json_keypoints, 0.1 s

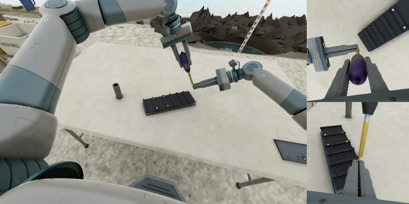R 682 -94 868, -2 84 -54, 100 2 -1, 2. L 685 -11 1003, 2 -47 -88, -1 88 -47, 33. Base. Head 14 50. Camera 132 18 1335, 62 16 -77, 24 -97 0
{"right": {"points": [684.2, -194.8, 932.2, 670.8, -94.0, 867.6, 693.0, -93.6, 867.4]}, "left": {"points": [682.6, 45.3, 1109.3, 684.2, 12.6, 990.8, 684.9, -34.6, 1015.9]}, "base": [0.0, 0.0, 0.000], "head": [0.245, 0.873]}

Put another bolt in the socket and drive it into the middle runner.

{"right": {"points": [684.1, -193.4, 935.6, 670.4, -91.8, 872.2, 693.9, -91.3, 872.1]}, "left": {"points": [682.4, 45.7, 1110.1, 684.3, -1.9, 999.5, 684.5, -19.7, 1009.0]}, "head": [0.242, 0.874]}
